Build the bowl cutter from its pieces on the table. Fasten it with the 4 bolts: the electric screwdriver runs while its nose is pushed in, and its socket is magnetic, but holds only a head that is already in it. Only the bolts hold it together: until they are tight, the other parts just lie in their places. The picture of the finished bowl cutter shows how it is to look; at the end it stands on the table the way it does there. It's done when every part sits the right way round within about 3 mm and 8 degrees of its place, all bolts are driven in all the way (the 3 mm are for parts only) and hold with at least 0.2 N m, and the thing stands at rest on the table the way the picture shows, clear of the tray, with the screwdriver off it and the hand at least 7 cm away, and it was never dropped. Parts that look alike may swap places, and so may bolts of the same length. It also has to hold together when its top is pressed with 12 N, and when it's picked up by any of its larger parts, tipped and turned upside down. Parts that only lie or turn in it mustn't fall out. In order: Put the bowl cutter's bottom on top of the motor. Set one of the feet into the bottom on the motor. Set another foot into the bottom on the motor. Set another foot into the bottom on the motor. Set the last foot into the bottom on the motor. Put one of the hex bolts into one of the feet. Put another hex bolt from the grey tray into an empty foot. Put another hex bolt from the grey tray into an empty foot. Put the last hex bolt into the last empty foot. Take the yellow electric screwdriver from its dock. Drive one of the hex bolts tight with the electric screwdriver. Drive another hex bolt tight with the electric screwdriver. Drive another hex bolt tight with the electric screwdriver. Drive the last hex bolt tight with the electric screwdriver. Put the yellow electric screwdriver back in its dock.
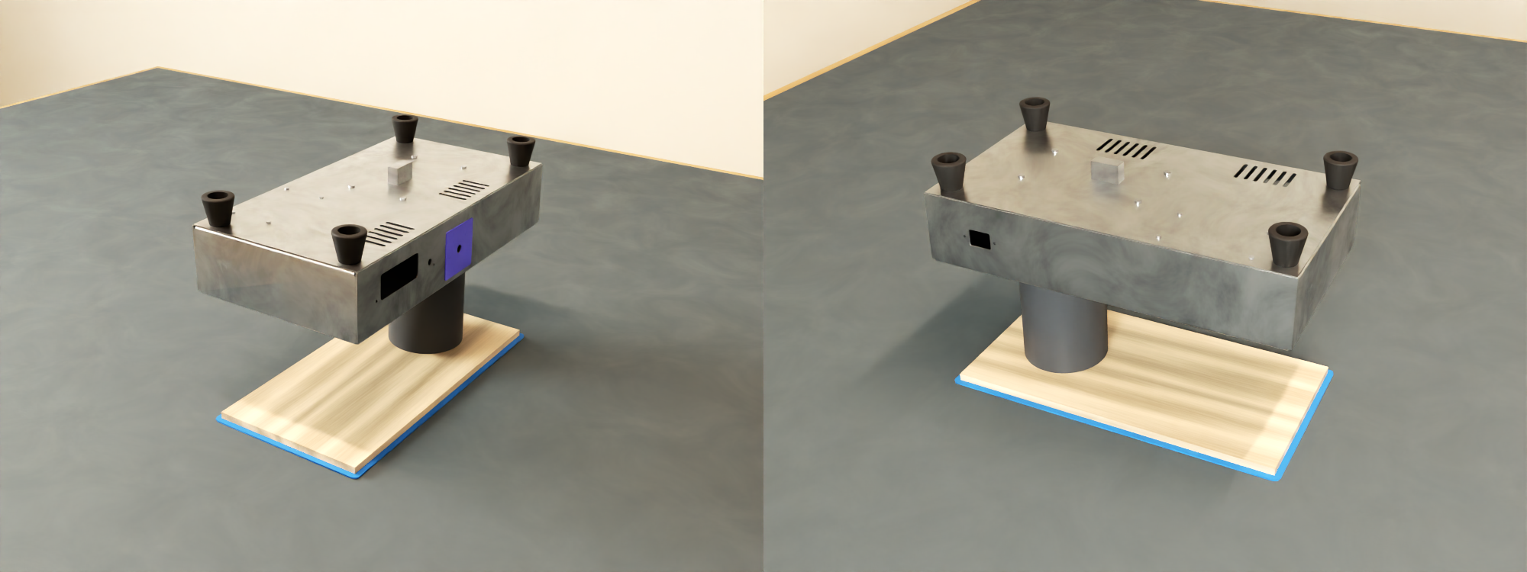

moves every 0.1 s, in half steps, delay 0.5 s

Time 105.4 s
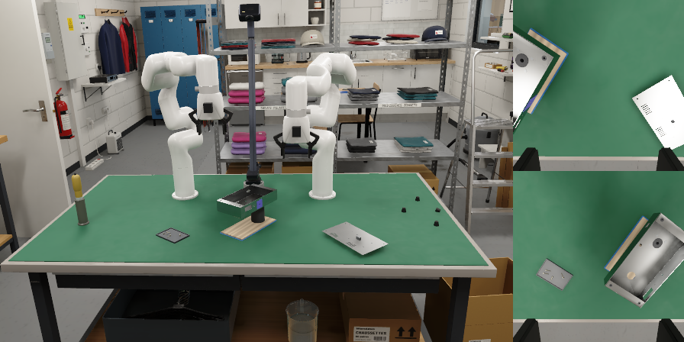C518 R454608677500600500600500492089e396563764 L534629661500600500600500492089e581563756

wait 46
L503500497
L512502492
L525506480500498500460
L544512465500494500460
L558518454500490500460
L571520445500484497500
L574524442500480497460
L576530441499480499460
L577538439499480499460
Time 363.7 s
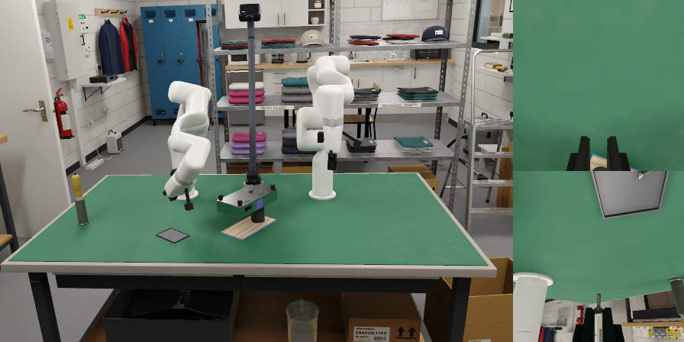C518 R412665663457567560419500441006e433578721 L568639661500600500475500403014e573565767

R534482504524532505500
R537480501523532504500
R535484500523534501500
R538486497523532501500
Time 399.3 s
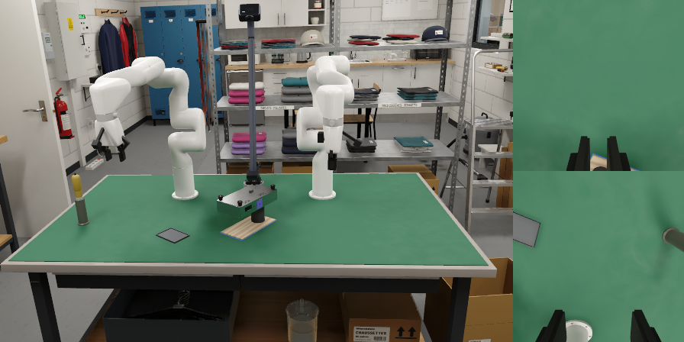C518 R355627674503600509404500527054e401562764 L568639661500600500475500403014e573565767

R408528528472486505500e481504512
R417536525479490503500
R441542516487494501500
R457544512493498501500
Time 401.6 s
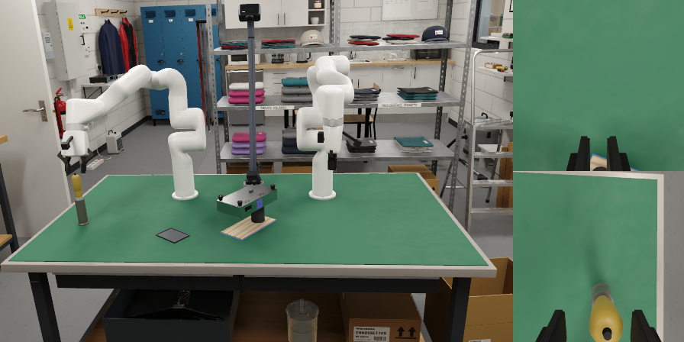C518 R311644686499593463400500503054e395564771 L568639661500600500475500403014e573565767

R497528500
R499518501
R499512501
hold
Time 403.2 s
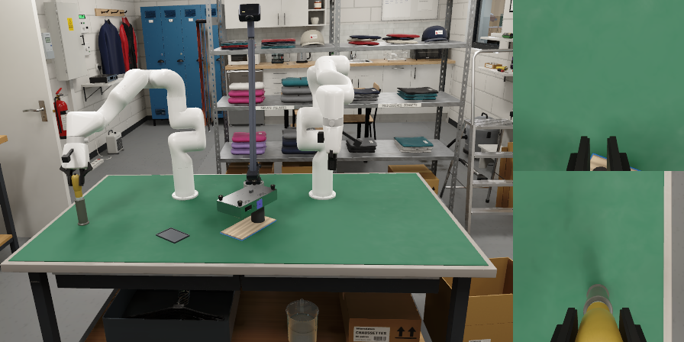C518 R309657687499593463400499502035e394563760 L568639661500600500475500403014e573565767

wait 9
R500498500
R500486500
R500470500
R500442500
R500416500
R497398500
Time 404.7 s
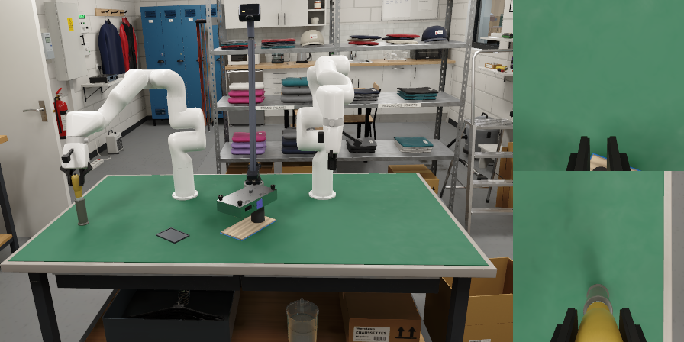C518 R309657687499593463400500502035e394563760 L568639661500600500475500403014e573565767

R500394500
R503396500
R508402500499498499500
R530408500499494499500
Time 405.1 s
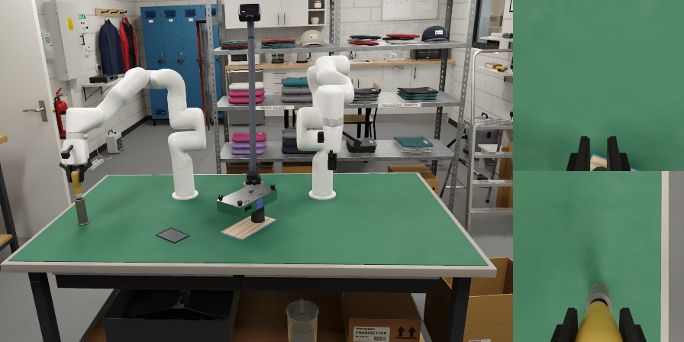C518 R309651687499593463400500502035e394563766 L568639661500600500475500403014e573565767

R550414501500488500500
R569424501500480500500
R583434505501474499500
R590440504501472499500
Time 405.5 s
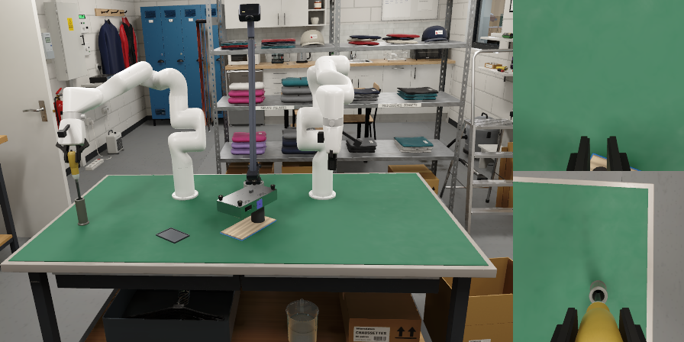C518 R309629687498593463400499503035e396564773 L568639661500600500475500403014e573565767

R596446501500468500500
R599456501500468500500e497518541
R603456503500468500500
R605462501501466499500
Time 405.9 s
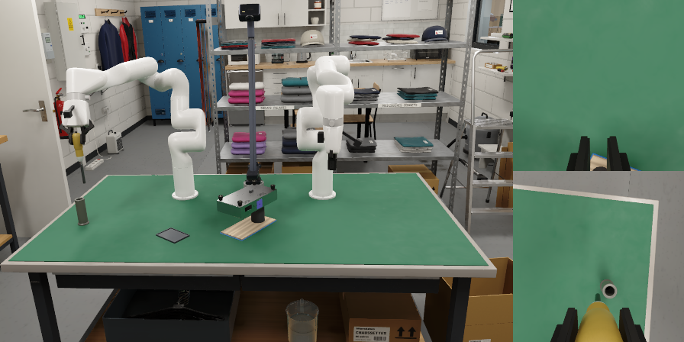C518 R319612687502593463400500494035e397566781 L568639661500600500475500403014e573565767

R608464501500466497500
R606468503500468497500
R606470503500468500500
R609474503500466500500
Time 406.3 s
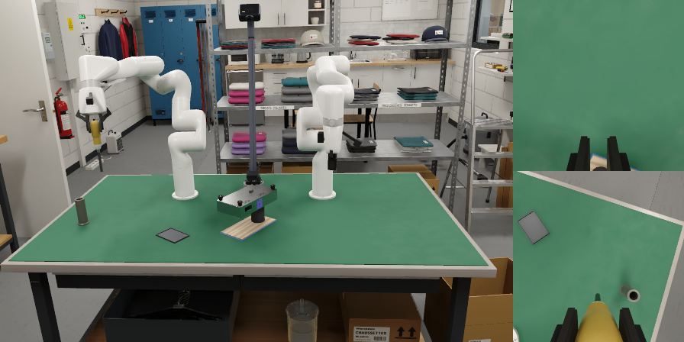C518 R339600688509593464404499473035e399569791 L568639661500600500475500403014e573565767

R606476503500468500500
R603480503501468499500
R608482501501468499500
R603484503499470499500
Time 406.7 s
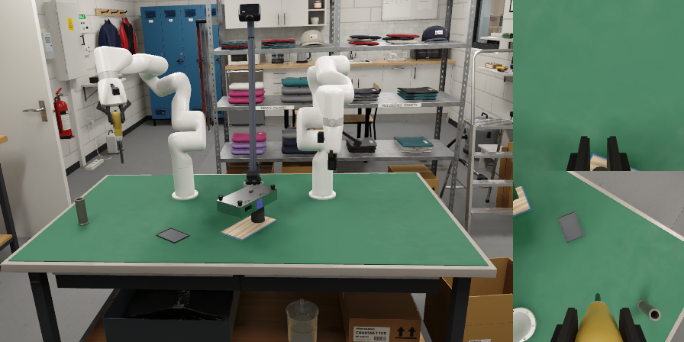C518 R361593689518593467413499451035e398573797 L568639661500600500475500403014e573565767

R606484503499468499500
R605490504500468500500
R605492504500468500500
R602496504500470500500
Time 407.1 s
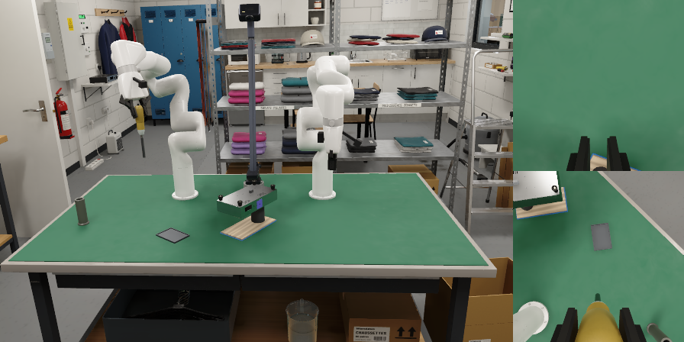C518 R385588690525593473428499431035e396574799 L568639661500600500475500403014e573565767

R606500503501468499500
R609504503501468499500
R603506503499470499500
R603510503499470499500
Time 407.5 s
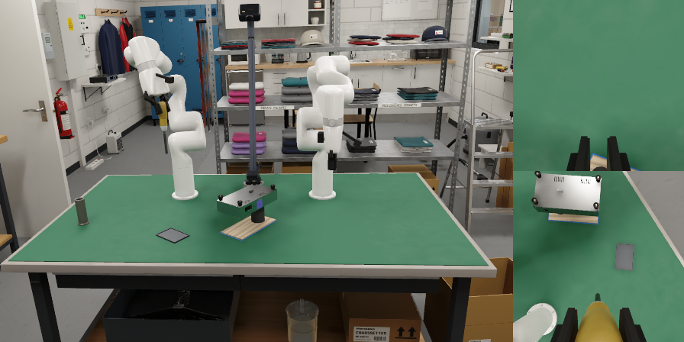C518 R408585691531593479446499416035e394574798 L568639661500600500475500403014e573565767

R603518503500470500500
R603524503500468500500
R596528504499470499500
R596538504499470499500
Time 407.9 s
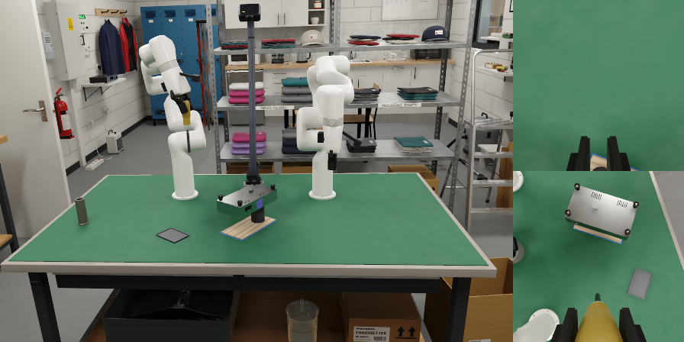C518 R431585692534593488467500405035e392572794 L568639661500600500475500403014e573565767

R596546504500470500500
R589554505500472500500
R578558504499476499500
R568558503499482499500
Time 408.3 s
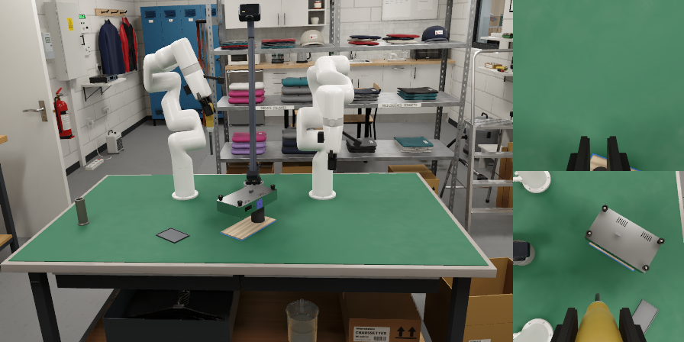C518 R451588693536593495487499401035e392569787 L568639661500600500475500403014e573565767

R552558501500488500500
R534542498
R521530499499498499500
R513518499
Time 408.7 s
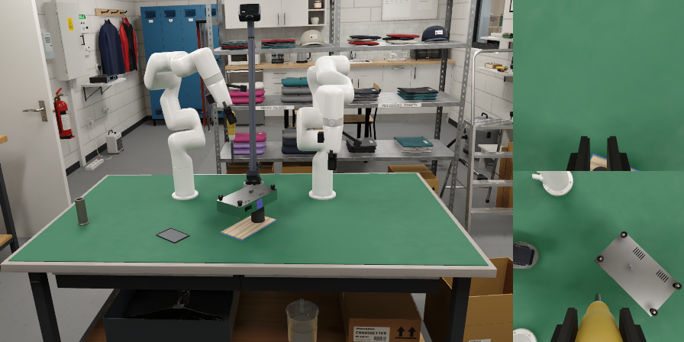C518 R473598694536593503511499401035e395565779 L568639661500600500475500403014e573565767

R508516500500500500500
R506508500
hold
hold
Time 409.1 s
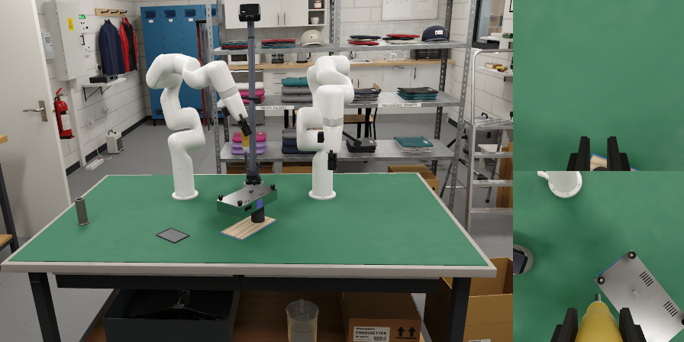C518 R487612695536593508523500403035e398564773 L568639661500600500475500403014e573565767

hold
hold
hold
hold
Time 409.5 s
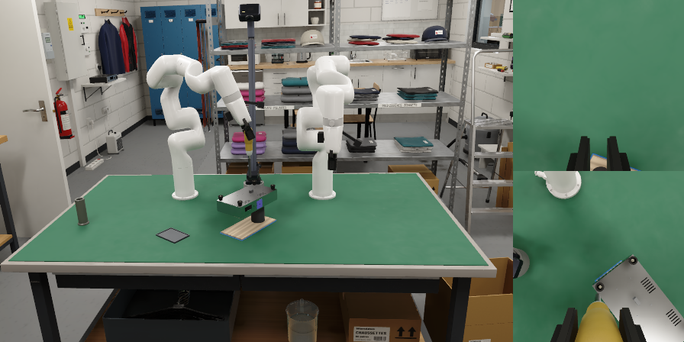C518 R489615695536593508524499403035e399564773 L568639661500600500475500403014e573565767

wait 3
R500500500
hold
hold
R504500499
R513502499
R518504499
R517502501
R511504498
R506506497
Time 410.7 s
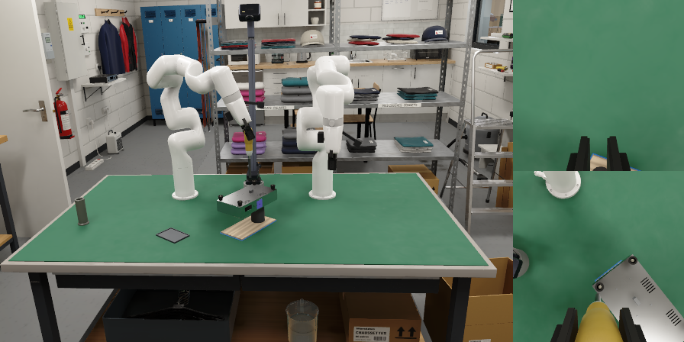C518 R489615695536593508524499403035e399564773 L568639661500600500475500403014e573565767

R501506499
R500502500
hold
hold
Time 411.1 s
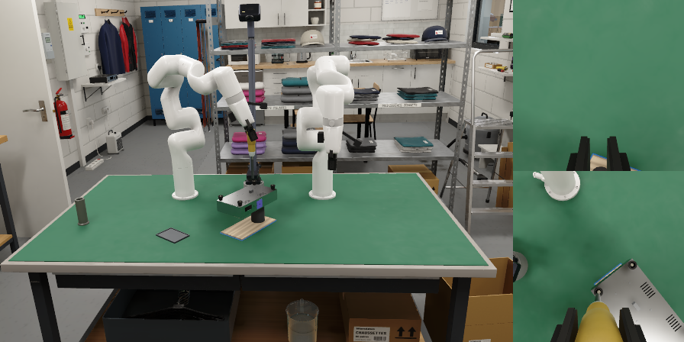C518 R493616695536593508524499403035e400563771 L568639661500600500475500403014e573565767

hold
hold
hold
hold
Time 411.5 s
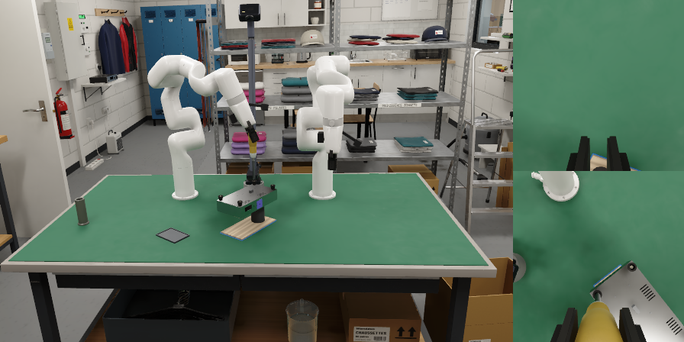C518 R493617695536593508524499403035e401563771 L568639661500600500475500403014e573565767

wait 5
R500500500
hold
R500502500
hold
hold
R500500500
hold
R500502500
hold
